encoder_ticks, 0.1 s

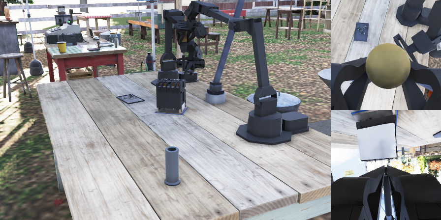R joints 99 4 130 -103 55 -45, 155 -44 161, 70 66 -26, -68 73 3, 4. L joints 78 14 61 1 74 -1, 162 -44 306, 9 -50 -86, -98 -18 0, 35. Camera 897 1484 525, -36 -88 -31, -92 39 -2
3180,2091,3531,875,2679,1536,4,2941,2209,2742,2056,2895,2036,35

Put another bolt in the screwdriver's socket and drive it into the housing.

3180,2092,3531,876,2678,1537,0,2941,2209,2742,2056,2895,2036,25
